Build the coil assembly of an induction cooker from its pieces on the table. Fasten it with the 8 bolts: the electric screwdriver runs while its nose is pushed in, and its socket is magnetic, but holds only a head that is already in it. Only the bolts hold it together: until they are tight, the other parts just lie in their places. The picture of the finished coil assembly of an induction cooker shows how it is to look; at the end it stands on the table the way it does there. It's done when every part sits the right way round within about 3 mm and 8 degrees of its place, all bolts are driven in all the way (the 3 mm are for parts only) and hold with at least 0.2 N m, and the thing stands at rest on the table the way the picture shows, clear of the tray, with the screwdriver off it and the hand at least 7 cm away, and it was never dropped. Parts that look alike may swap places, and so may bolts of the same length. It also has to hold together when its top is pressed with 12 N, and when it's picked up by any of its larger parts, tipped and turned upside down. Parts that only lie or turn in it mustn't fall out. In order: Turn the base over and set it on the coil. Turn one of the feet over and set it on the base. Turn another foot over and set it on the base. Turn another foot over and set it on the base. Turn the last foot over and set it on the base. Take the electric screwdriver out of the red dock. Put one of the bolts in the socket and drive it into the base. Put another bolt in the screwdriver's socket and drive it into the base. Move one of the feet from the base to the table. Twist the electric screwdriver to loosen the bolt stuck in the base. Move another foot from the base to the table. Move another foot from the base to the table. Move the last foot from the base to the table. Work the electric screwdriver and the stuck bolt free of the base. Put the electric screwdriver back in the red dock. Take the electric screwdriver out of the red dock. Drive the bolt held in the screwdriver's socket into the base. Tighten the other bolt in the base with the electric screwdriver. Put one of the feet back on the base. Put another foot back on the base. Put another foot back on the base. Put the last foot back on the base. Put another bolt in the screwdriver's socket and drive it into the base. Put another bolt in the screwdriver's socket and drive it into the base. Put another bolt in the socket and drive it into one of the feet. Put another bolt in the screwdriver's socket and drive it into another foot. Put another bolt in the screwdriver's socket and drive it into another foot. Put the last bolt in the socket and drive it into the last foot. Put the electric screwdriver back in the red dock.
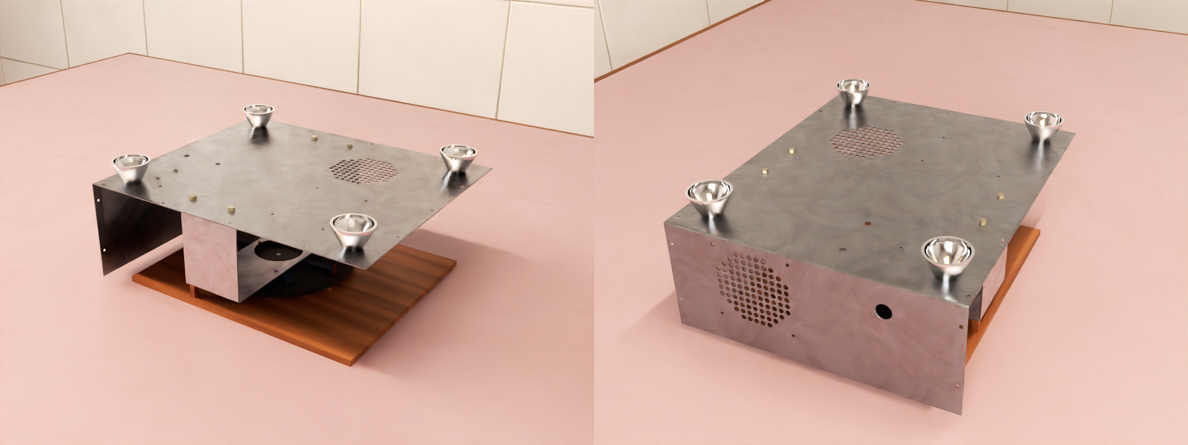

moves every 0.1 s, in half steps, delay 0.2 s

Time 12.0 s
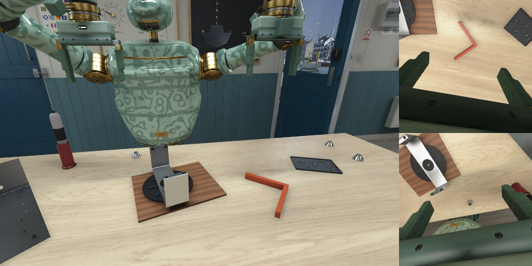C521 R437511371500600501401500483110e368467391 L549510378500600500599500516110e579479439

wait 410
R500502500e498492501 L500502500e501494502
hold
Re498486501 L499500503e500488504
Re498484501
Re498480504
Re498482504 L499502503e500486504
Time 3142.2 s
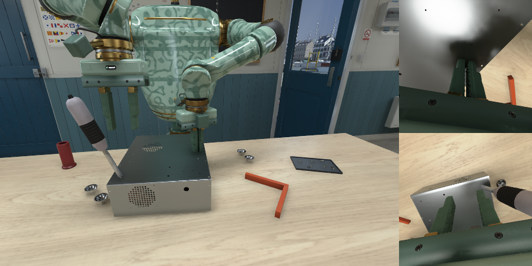C521 R463532339501600491400500495036e411460392 L499565380500600499589501546005e557482414

hold
hold
hold
hold
hold
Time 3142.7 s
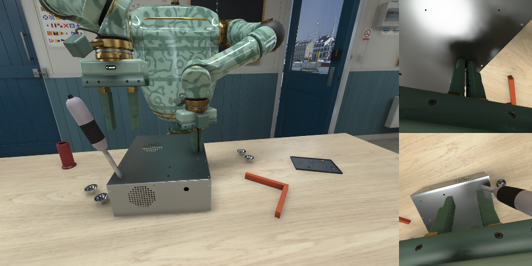C521 R463532339501600491400500495036e411460392 L499565380500600499589501546005e557482414

hold
hold
hold
hold
hold
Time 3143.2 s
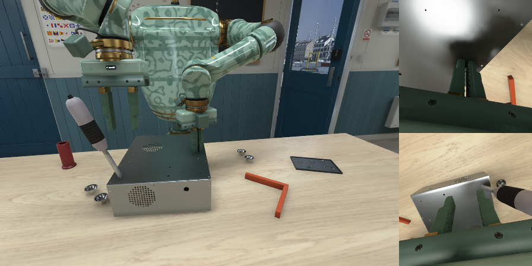C521 R463532339501600491400500495036e411460392 L499565380500600499589501546005e557482414

hold
hold
hold
hold
hold
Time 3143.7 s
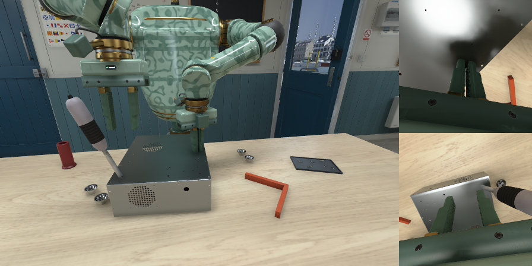C521 R463532339501600491400500495036e411460392 L499565380500600499589501546005e557482414

hold
hold
hold
hold
hold
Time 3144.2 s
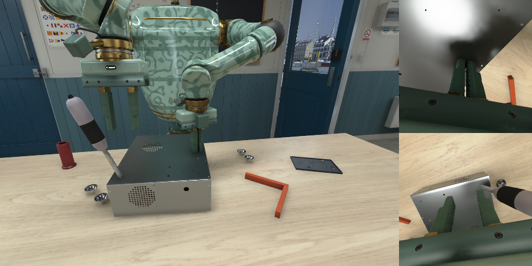C521 R463532339501600491400500495036e411460392 L499565380500600499589501546005e557482414

hold
hold
hold
hold
hold
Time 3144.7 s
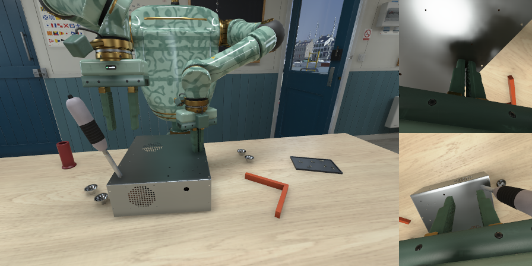C521 R463532339501600491400500495036e411460392 L499565380500600499589501546005e557482414

hold
hold
hold
hold
hold
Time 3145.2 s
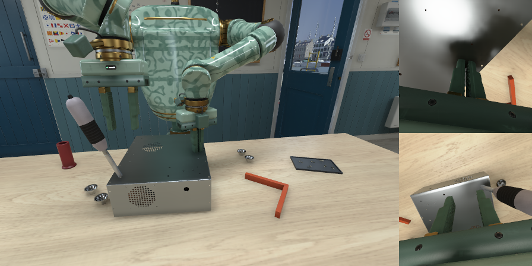C521 R463532339501600491400500495036e411460392 L499565380500600499589501546005e557482414

hold
hold
hold
hold
hold
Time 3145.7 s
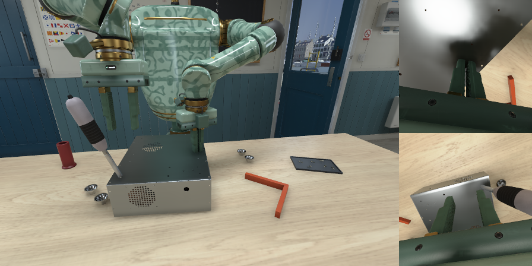C521 R463532339501600491400500495036e411460392 L499565380500600499589501546005e557482414

hold
hold
hold
hold
hold
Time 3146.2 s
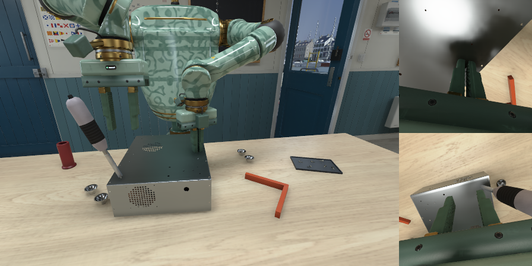C521 R463532339501600491400500495036e411460392 L499565380500600499589501546005e557482414

hold
hold
hold
hold
hold
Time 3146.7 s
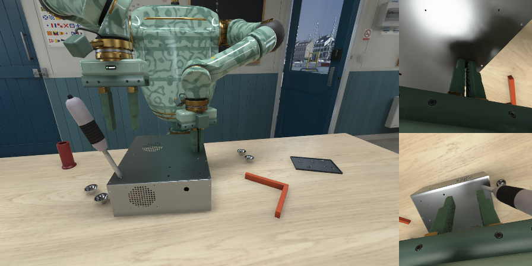C521 R463532339501600491400500495036e411460392 L499565380500600499589501546005e557482414

hold
hold
hold
hold
hold
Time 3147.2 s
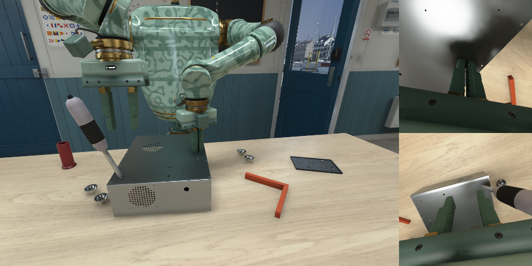C521 R463532339501600491400500495036e411460392 L499565380500600499589501546005e557482414

hold
hold
hold
hold
hold
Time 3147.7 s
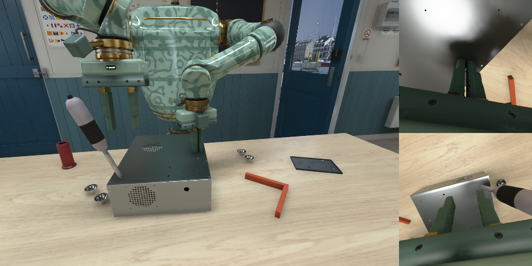C521 R463532339501600491400500495036e411460392 L499565380500600499589501546005e557482414

hold
hold
hold
hold
hold
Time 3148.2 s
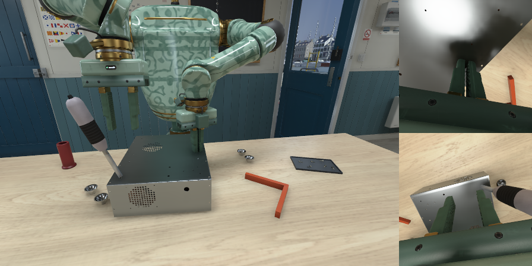C521 R463532339501600491400500495036e411460392 L499565380500600499589501546005e557482414

hold
hold
hold
hold
hold
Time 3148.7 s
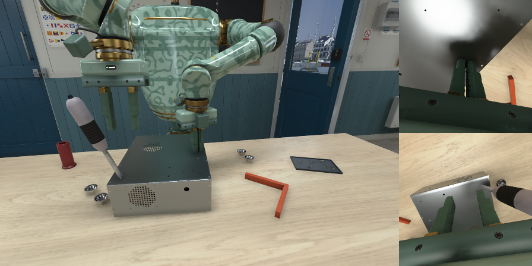C521 R463532339501600491400500495036e411460392 L499565380500600499589501546005e557482414

hold
hold
hold
hold
hold
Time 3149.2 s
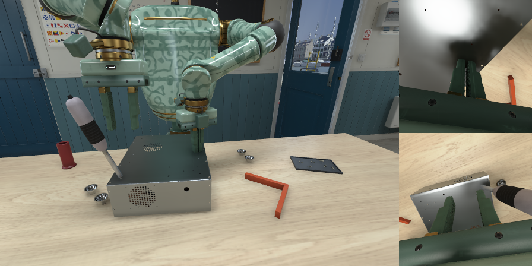C521 R463532339501600491400500495036e411460392 L499565380500600499589501546005e557482414

hold
hold
hold
hold
hold
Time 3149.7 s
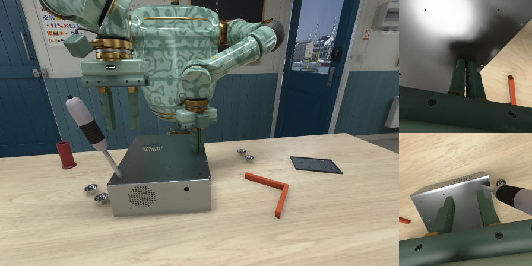C521 R463532339501600491400500495036e411460392 L499565380500600499589501546005e557482414

hold
hold
hold
hold
hold
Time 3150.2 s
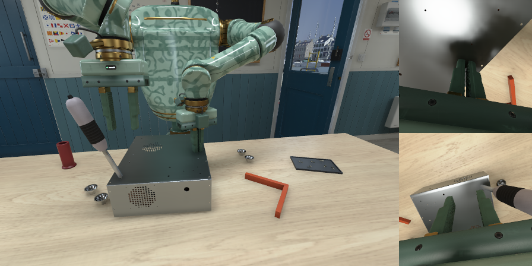C521 R463532339501600491400500495036e411460392 L499565380500600499589501546005e557482414

hold
hold
hold
hold
hold
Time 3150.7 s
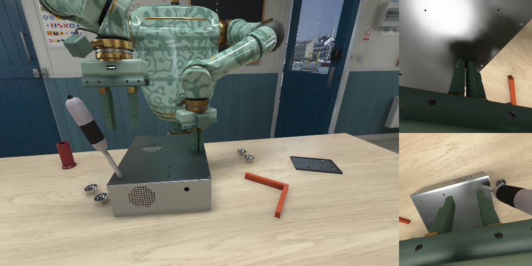C521 R463532339501600491400500495036e411460392 L499565380500600499589501546005e557482414

hold
hold
hold
hold
hold
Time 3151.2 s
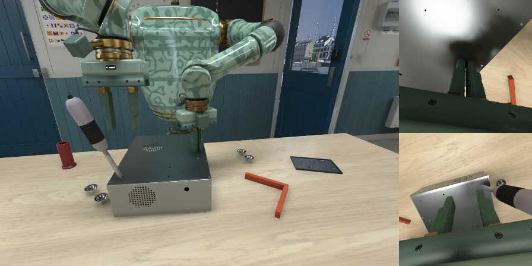C521 R463532339501600491400500495036e411460392 L499565380500600499589501546005e557482414

hold
hold
hold
hold
hold
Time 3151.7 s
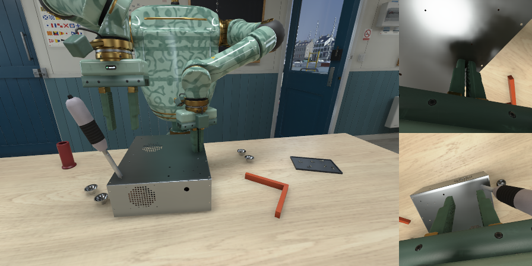C521 R463532339501600491400500495036e411460392 L499565380500600499589501546005e557482414

hold
hold
hold
hold
hold
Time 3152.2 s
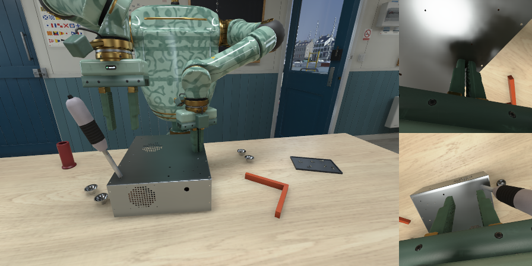C521 R463532339501600491400500495036e411460392 L499565380500600499589501546005e557482414

hold
hold
hold
hold
hold
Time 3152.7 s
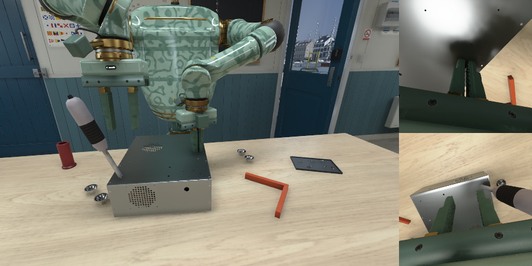C521 R463532339501600491400500495036e411460392 L499565380500600499589501546005e557482414

hold
hold
hold
hold
hold
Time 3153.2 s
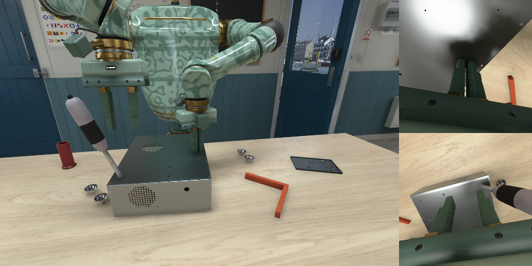C521 R463532339501600491400500495036e411460392 L499565380500600499589501546005e557482414

hold
hold
hold
hold
hold
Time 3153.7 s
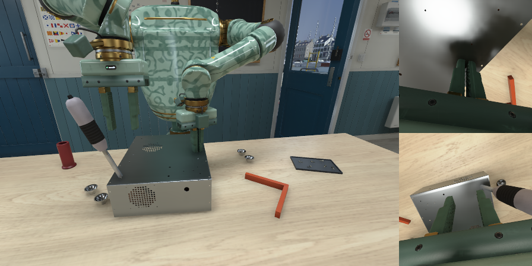C521 R463532339501600491400500495036e411460392 L499565380500600499589501546005e557482414

hold
hold
hold
hold
hold
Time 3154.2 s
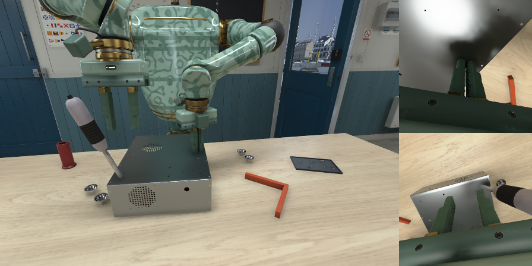C521 R463532339501600491400500495036e411460392 L499565380500600499589501546005e557482414

hold
hold
hold
hold
hold
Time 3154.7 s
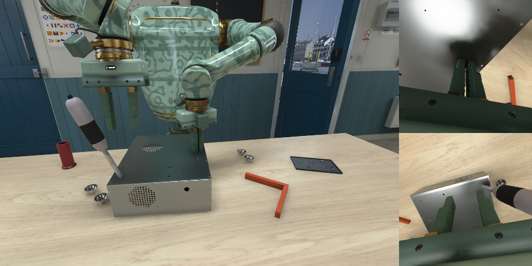C521 R463532339501600491400500495036e411460392 L499565380500600499589501546005e557482414

hold
hold
hold
hold
hold
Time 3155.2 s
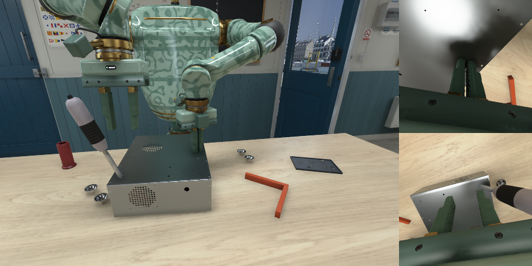C521 R463532339501600491400500495036e411460392 L499565380500600499589501546005e557482414

hold
hold
hold
hold
hold
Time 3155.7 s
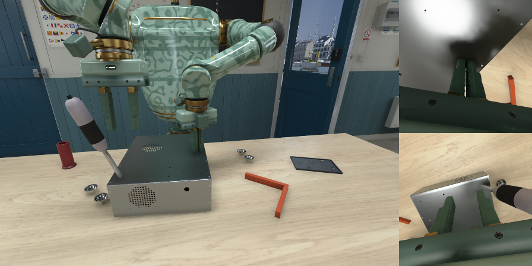C521 R463532339501600491400500495036e411460392 L499565380500600499589501546005e557482414

hold
hold
hold
hold
hold
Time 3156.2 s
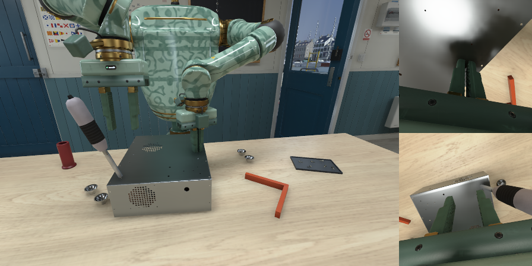C521 R463532339501600491400500495036e411460392 L499565380500600499589501546005e557482414

hold
hold
hold
hold
hold
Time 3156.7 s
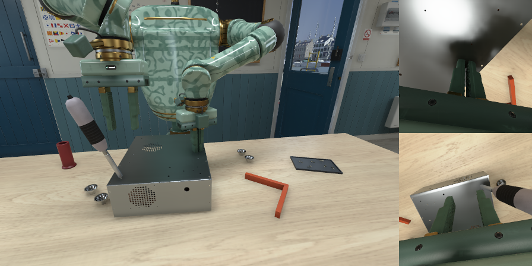C521 R463532339501600491400500495036e411460392 L499565380500600499589501546005e557482414

hold
hold
hold
hold
hold
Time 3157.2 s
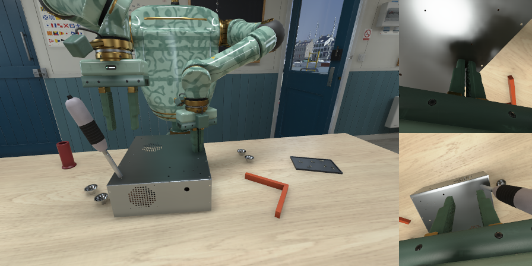C521 R463532339501600491400500495036e411460392 L499565380500600499589501546005e557482414

hold
hold
hold
hold
hold
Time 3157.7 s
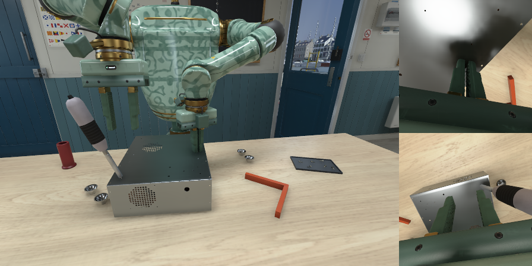C521 R463532339501600491400500495036e411460392 L499565380500600499589501546005e557482414

hold
hold
hold
hold
hold
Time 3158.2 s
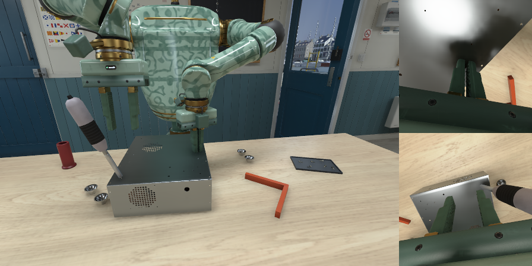C521 R463532339501600491400500495036e411460392 L499565380500600499589501546005e557482414

hold
hold
hold
hold
hold
